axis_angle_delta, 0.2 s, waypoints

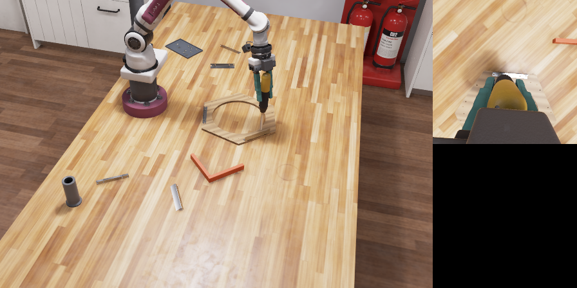R 460 -60 175, 20 -22 -96, -74 -67 0, 31. Camera 603 -1361 1107, -17 73 -66, 97 25 2

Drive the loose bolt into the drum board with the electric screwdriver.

position: 0.4 0.2 -0.4; gripper: 2.1
